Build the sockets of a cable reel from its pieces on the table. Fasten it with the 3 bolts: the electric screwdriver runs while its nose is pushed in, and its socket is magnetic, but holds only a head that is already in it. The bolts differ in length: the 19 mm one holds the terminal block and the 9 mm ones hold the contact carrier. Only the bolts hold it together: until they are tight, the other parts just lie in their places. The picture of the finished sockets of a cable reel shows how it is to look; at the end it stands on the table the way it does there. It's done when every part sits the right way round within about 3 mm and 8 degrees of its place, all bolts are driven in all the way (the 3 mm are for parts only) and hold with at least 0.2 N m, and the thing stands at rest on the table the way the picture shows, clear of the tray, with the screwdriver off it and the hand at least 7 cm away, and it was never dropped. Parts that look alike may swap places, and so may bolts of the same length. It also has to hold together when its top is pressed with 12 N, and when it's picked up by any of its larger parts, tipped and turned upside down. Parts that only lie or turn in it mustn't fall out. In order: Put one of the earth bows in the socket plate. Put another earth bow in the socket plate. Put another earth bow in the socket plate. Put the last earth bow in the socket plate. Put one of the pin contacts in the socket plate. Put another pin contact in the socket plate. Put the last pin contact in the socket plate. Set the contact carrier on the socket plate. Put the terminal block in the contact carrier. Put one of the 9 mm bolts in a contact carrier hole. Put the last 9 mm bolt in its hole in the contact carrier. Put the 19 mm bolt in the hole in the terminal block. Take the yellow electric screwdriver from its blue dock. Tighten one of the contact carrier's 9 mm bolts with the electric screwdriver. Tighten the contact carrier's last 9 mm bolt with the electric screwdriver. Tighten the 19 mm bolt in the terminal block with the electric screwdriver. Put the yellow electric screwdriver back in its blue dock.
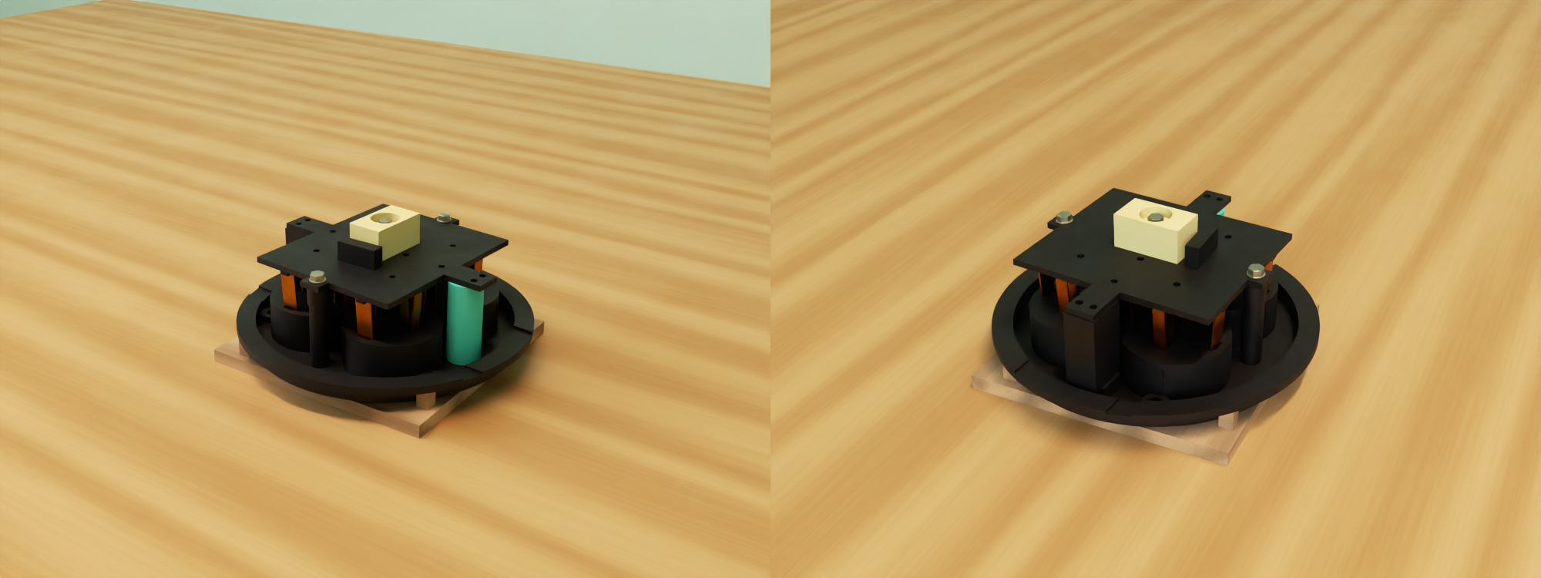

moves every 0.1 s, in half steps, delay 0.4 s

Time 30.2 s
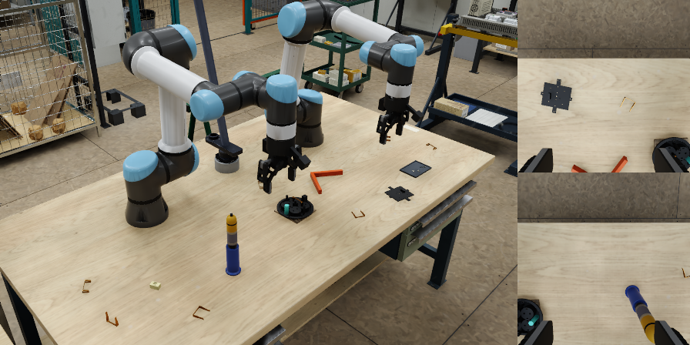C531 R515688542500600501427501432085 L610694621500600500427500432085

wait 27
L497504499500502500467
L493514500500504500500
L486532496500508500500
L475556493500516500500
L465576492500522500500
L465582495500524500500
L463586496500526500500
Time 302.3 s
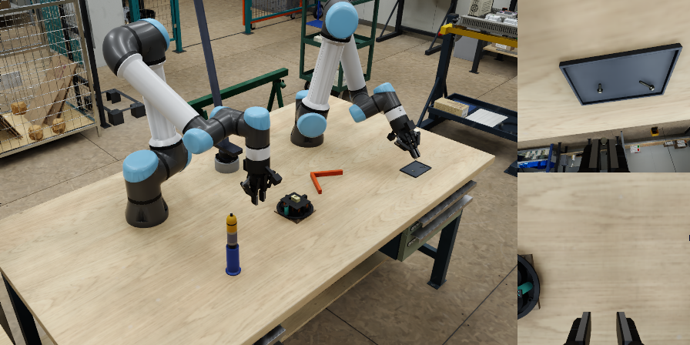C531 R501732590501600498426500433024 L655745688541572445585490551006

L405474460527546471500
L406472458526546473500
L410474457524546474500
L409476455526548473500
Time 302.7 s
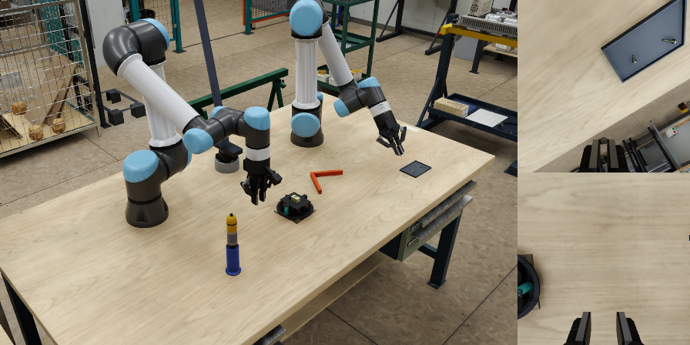C531 R501732590501600498426500433024 L636738680540575446592464518006

L409482458526548473500
L406484458523548473500
L404490459523550473500
L402494460524550474500
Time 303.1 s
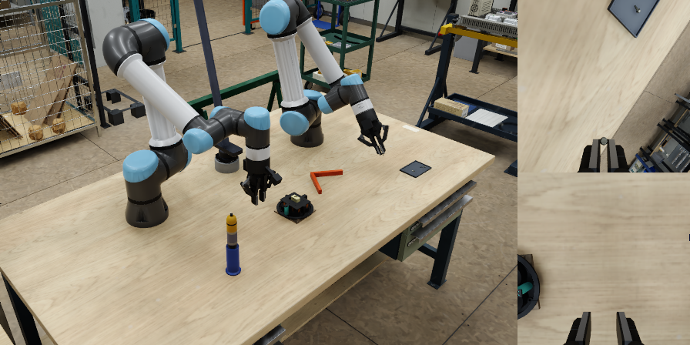C531 R501732590501600498426500433024 L615732671538576448581445478006

L402498460524550474500
L404504459523550473500
L406510458522550474500
L407514459523550475500
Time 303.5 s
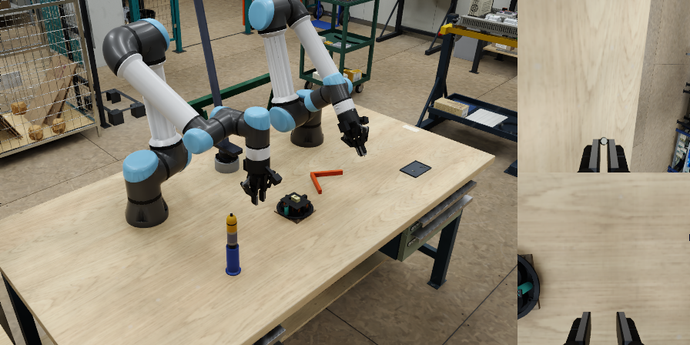C531 R501732590501600498426500433024 L595729662536578449553438442006

L410516460523550475500
L409518458522552474500
L406520458520552475500
L406518458521552476500
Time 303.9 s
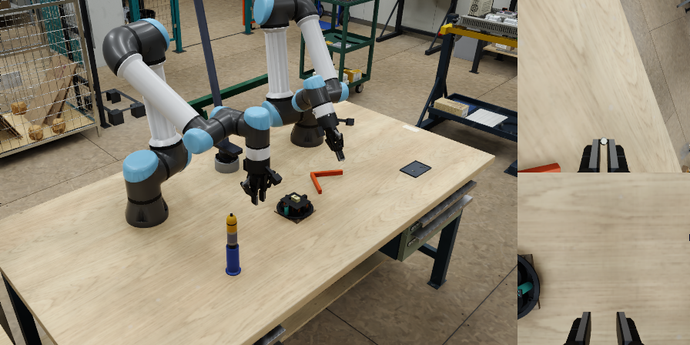C531 R501732590501600498426500433024 L574730653534580451514444418006

L406520458521552476500
L407520459519550477500
L408524461519550477500
L419530464516546479500
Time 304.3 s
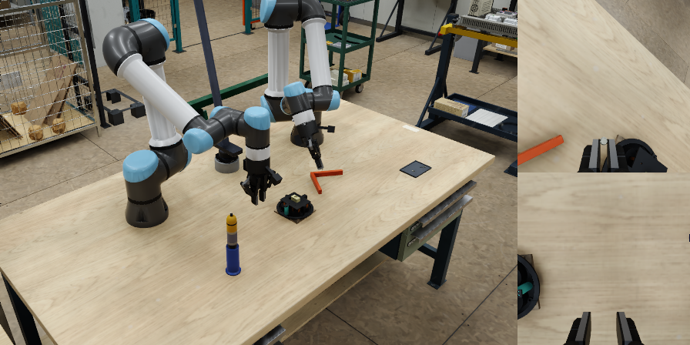C531 R501732590501600498426500433024 L554733644532582452471460413006

L445540474511532487500
L469546486506518494500
L487538494502508499500
L496524498
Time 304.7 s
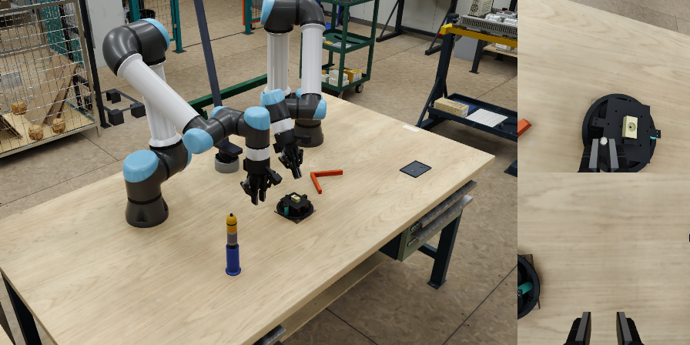C531 R501732590501600498426500433024 L533738635530584454434483427006

L502510499
hold
hold
hold
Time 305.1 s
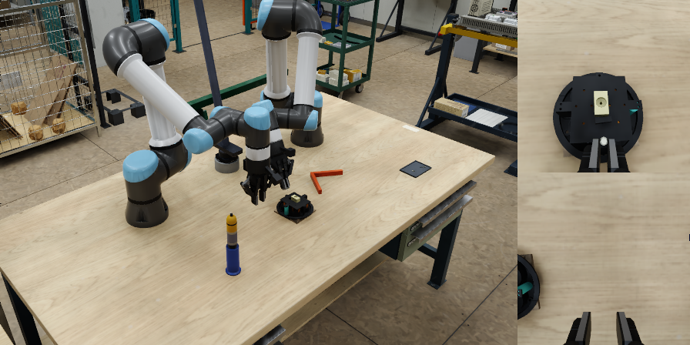C531 R501732590501600498426500433024 L525746632528584454422492438006

L500500500
hold
L500504500
L498512501
L498516501
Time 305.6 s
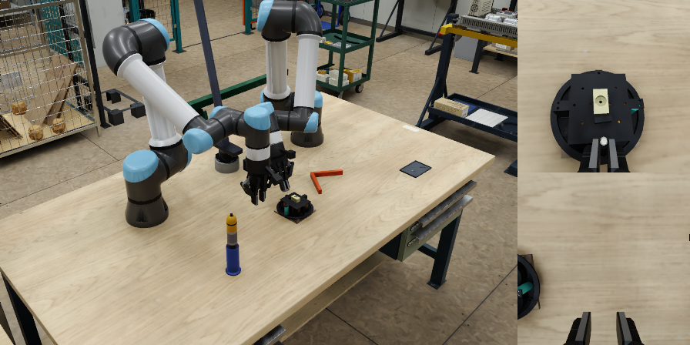C531 R501732590501600498426500433024 L525748631528584454422491438006

L500512500
L500506500
hold
hold
hold
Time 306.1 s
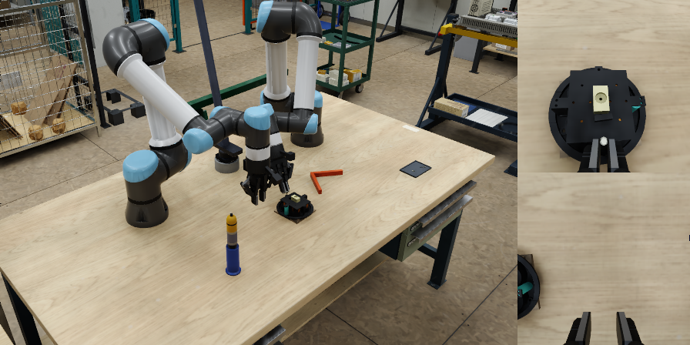C531 R501732590501600498426500433024 L525750632528584454422491438006

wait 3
L501502502
hold
L500504500
hold
L500502500
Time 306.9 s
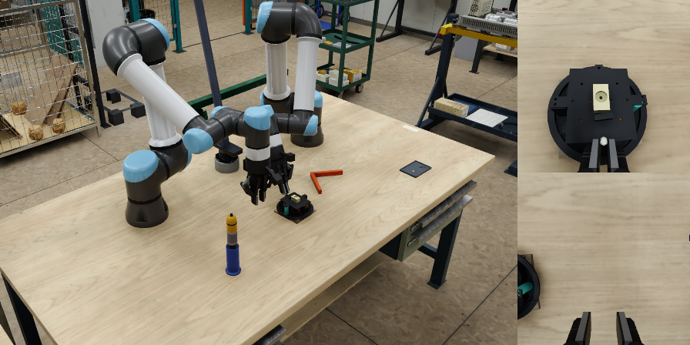C531 R501732590501600498426500433024 L525751632528584454422491438006

L500502500
hold
L502502499
L500502500
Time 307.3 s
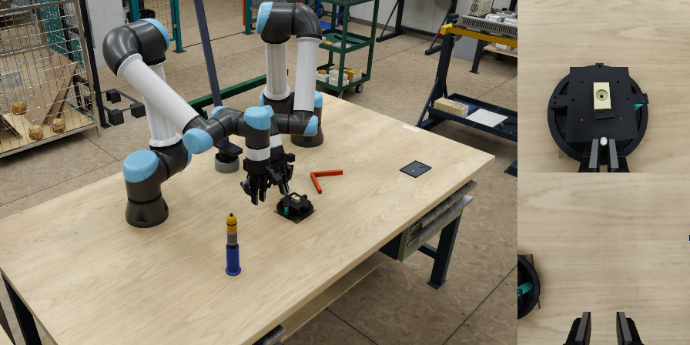C531 R501732590501600498426500433024 L525751632528584454422491438006

hold
L500502500
L500502500
L500504500
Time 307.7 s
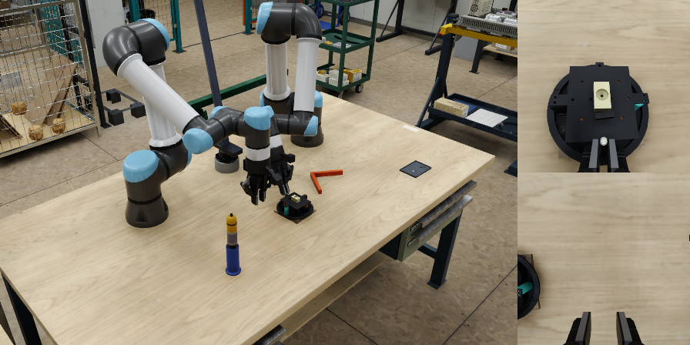C531 R501732590501600498426500433024 L525752632528584454422491438006

hold
L499502498
hold
L500502500
hold
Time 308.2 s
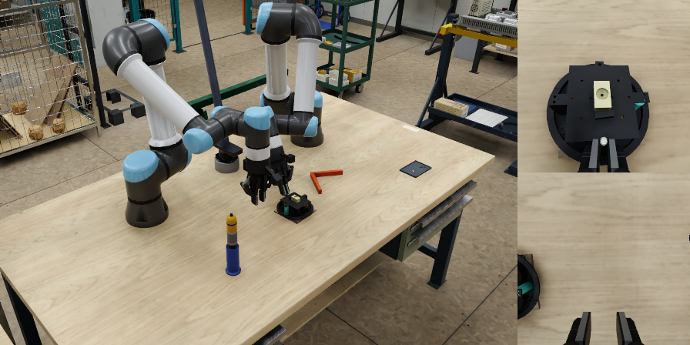C531 R501732590501600498426500433024 L525752632528584454422491438006

hold
hold
hold
hold
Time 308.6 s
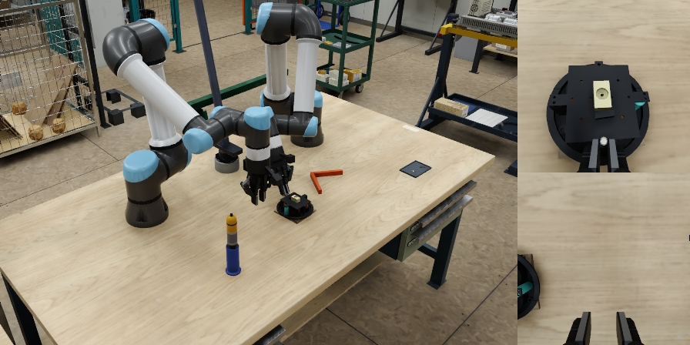C531 R501732590501600498426500433024 L525752632528584454422491438006

hold
L500502500500500500508
hold
hold
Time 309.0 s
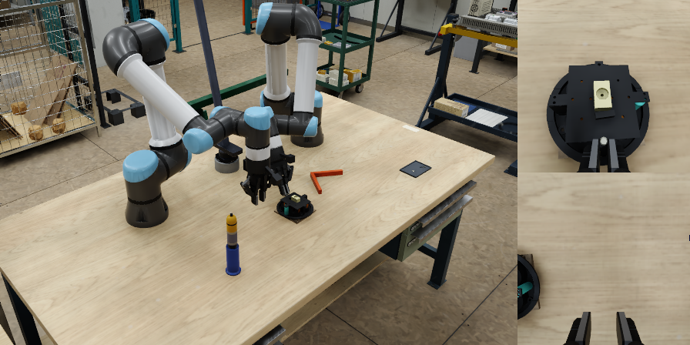C531 R501732590501600498426500433024 L525752632528584454422491438006

hold
hold
hold
hold
L498492504
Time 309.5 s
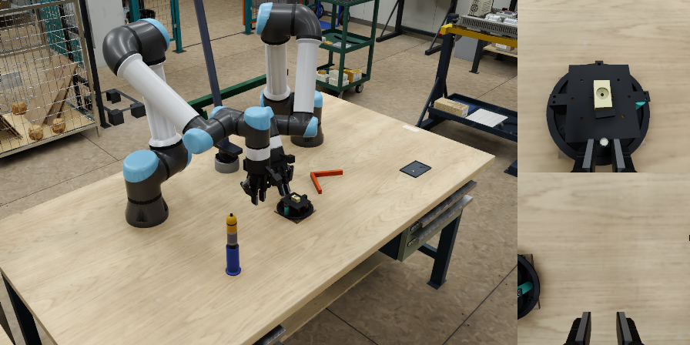C531 R501732590501600498426500433024 L525752632528584454422491438014

L494480510
L494474513
L494476510
L497484506
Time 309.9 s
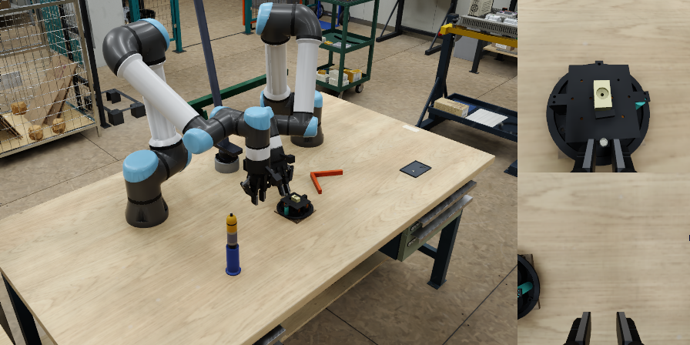C531 R501732590501600498426500433024 L525752632528584454422491438014

hold
hold
hold
hold
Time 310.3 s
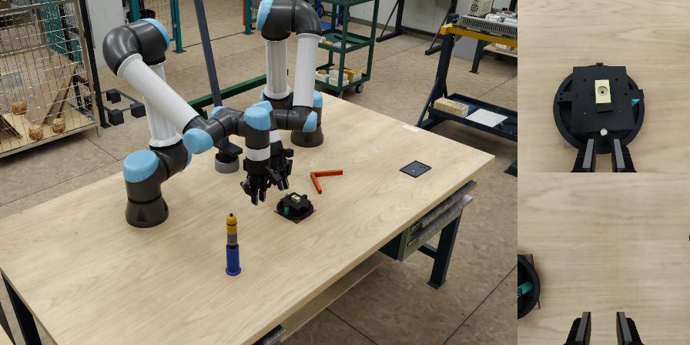C531 R501732590501600498426500433024 L524747634528584453422491438014

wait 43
L505498501503500501503
L517492506506500503503
L539484512510502506494
L565476520519502510500
L584468525526502513500
L593462529527504514500
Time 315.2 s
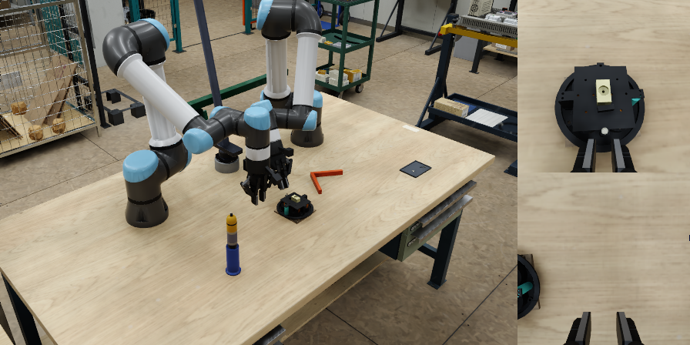C531 R501732590501600498426500433024 L524747634528585454422492438018

L594462531527504514500
L592462527527502514500
L592462527529502513500
L593462529529502513500
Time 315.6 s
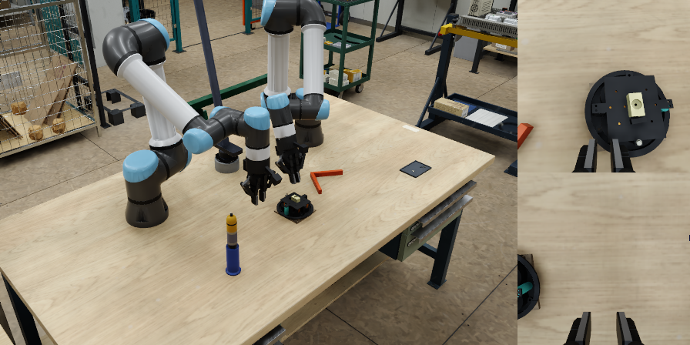C531 R501732590501600498426500433024 L537742638521591465422494438012

L596462530529504513500
L596464530529504513500
L599470531529502513500
L599478531530502515500
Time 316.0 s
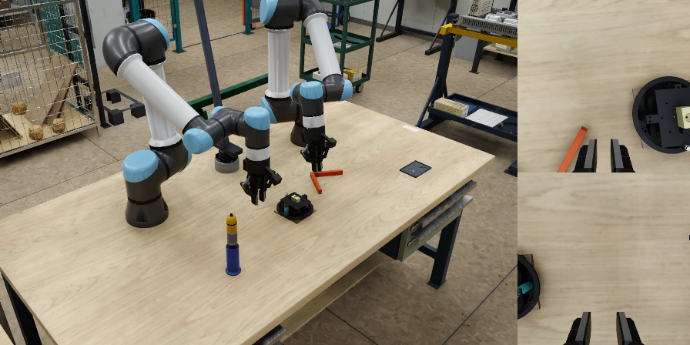C531 R501732590501600498426500433024 L557734645510598482421497439012

L599488528530504515500
L602496529530504515500
L603504530531504517500
L602512533531504517500
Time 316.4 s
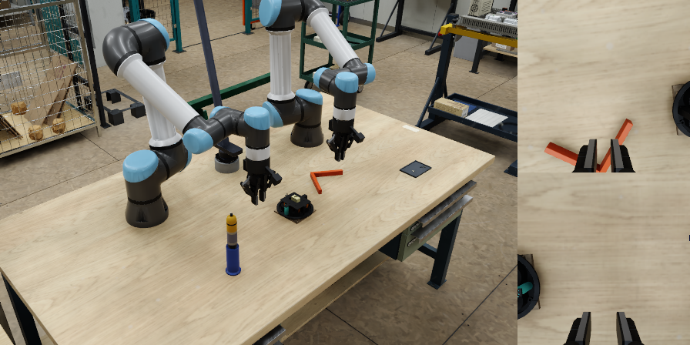C531 R501732590501600498426500433024 L578726651499600502419500441012

L602522533530504515500
L600528530530504515500
L597534527528504516500
L596538525527504514500
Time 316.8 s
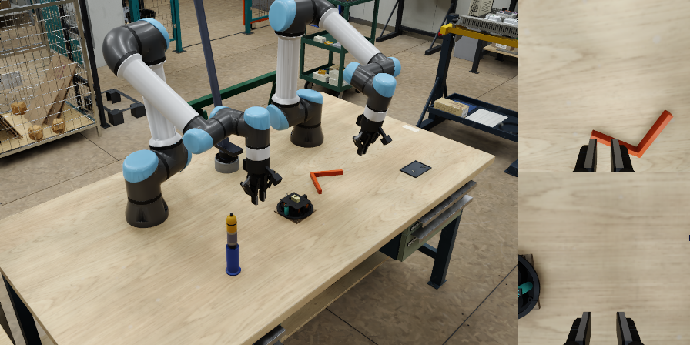C531 R501732590501600498426500433024 L599725658486597522418501443012

L594538526527504514500
L597538527528504516500
L598538529526504517500
L596540530526504517500
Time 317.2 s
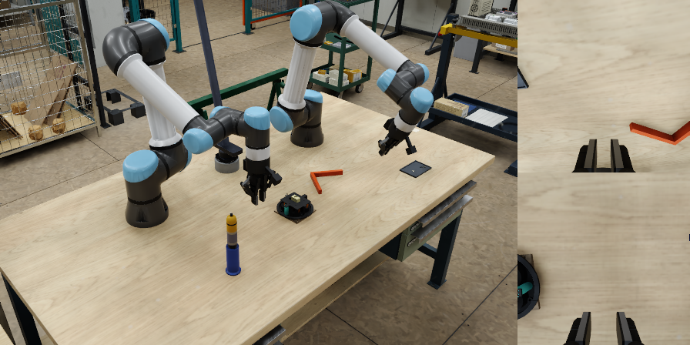C531 R501732590501600498426500433024 L620730664475588541416502446012

L591540528525504515500
L589542527525502515500
L580546525522502515500
L551552524518502511500
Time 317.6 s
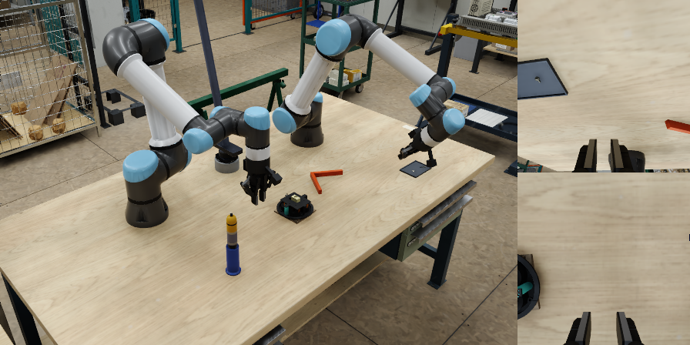C531 R501732590501600498426500433024 L641738670466575557415501448012

L524550518510502506500
L508538514505502501500
L501522506
L498508501
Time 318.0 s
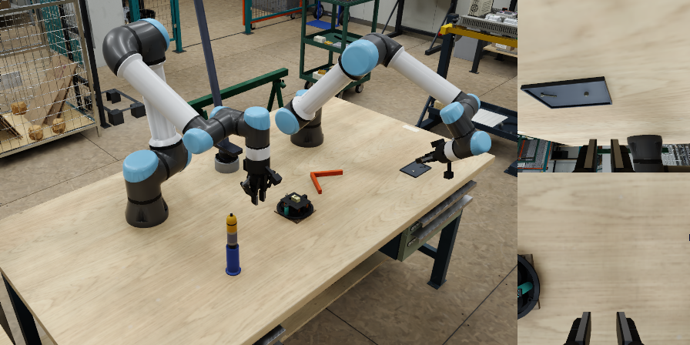C531 R501732590501600498426500433024 L660746676459560569414499449012

hold
L500500500
hold
hold
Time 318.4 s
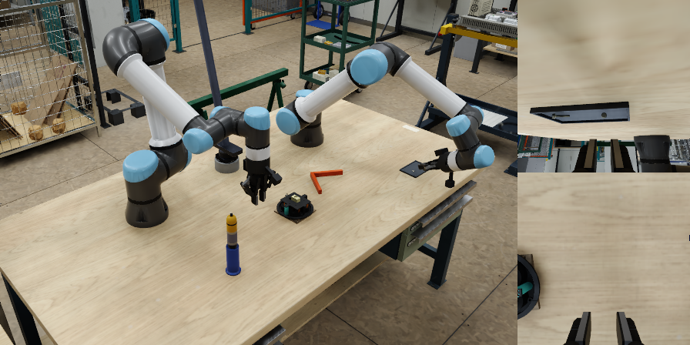C531 R501732590501600498426500433024 L663754679458555572413500450012

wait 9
L498504504500498500500
L494512513500494500500
L488520523500490500500
L485526530500486500500
L484524528500488500500
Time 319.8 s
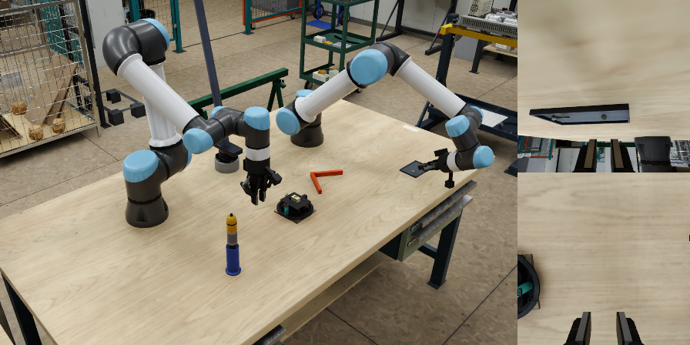C531 R501732590501600498426500433024 L663755679458556572413500450012

L487518521
L493512511
L499508505
L499506503
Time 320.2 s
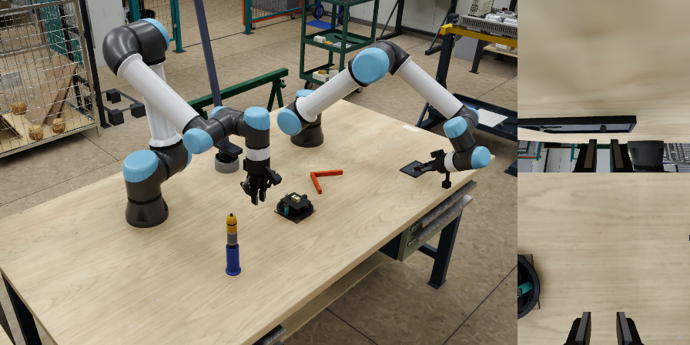C531 R501732590501600498426500433024 L660759685453555569418500443012

hold
hold
L500502500500498500494
L500502500500498500494
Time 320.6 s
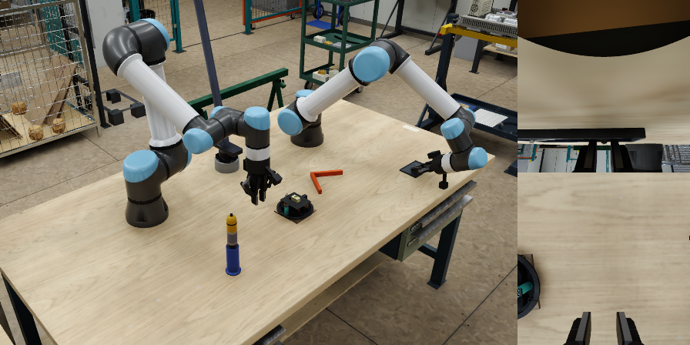C531 R501732590501600498426500433024 L659762687452555568418500442012

L500502500500500500494
hold
hold
hold
hold
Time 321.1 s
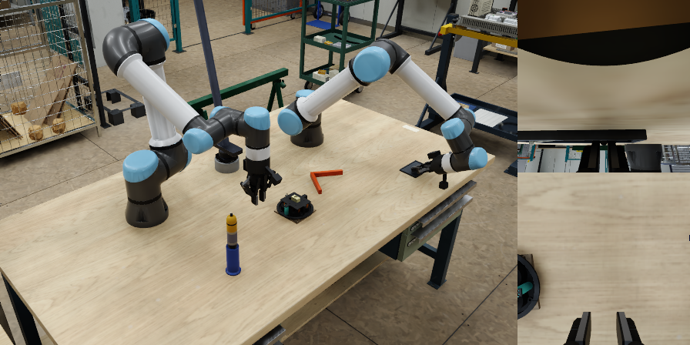C531 R501732590501600498426500433024 L659762687451555568419500441006

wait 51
L499496498
L501482497
L500462493497502502500
L492440482491506505500
L476430470485512511500
L450446457475524521500
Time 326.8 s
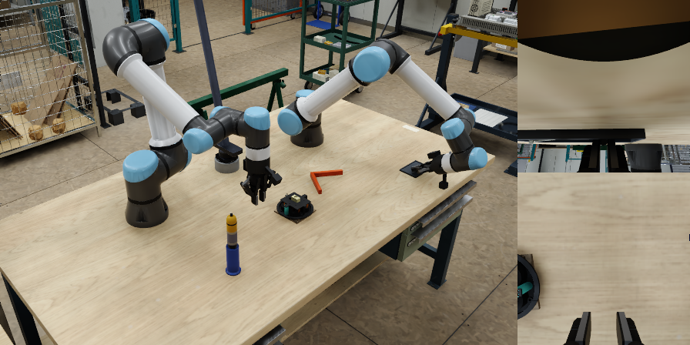C531 R501732590501600498426500433024 L659761687451555568419500442006

L429470449467534531500
L417486444462538534500
L412492445460540535500
L412492445461542532500
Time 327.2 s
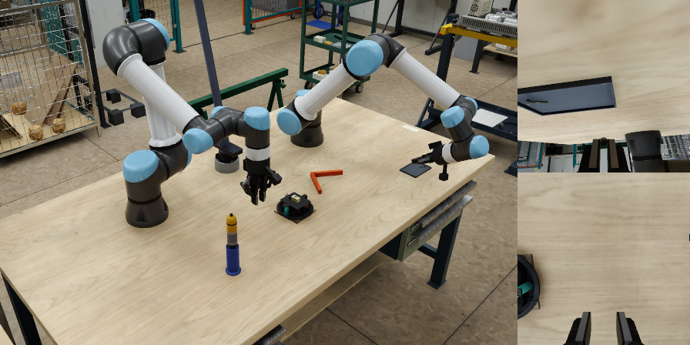C531 R501732590501600498426500433024 L655749682453558566415490448006

L413492446463542531500
L413492446463542531500
L416492447462544529500
L417490449463544528500
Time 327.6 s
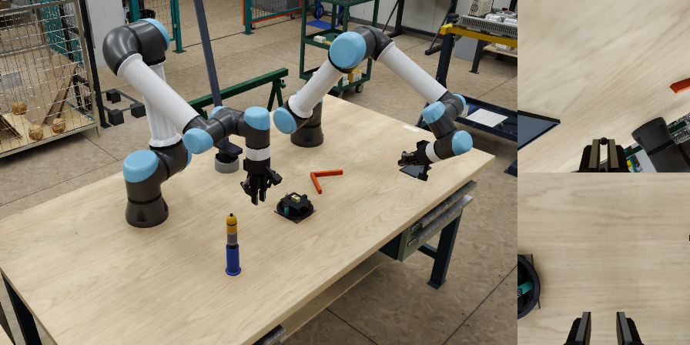C531 R501732590501600498426500433024 L637746670456565562411458482006

L414490448463546528500
L414492448465548527500
L411494446465550527500
L411494446466550525500
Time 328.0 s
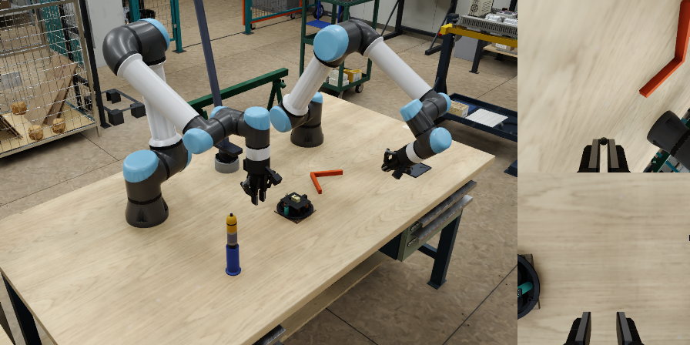C531 R501732590501600498426500433024 L618744658461572557424439525006

L413496446467550524500
L414494444467552524500
L417494444469552523500
L417494444471552522500
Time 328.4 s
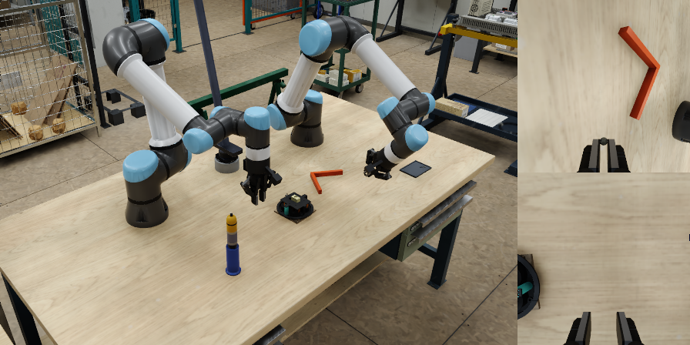C531 R501732590501600498426500433024 L600742647465579551454438563006

L418494446473552521500
L415494445472554519500
L415494445472556519500
L413494446473556518500
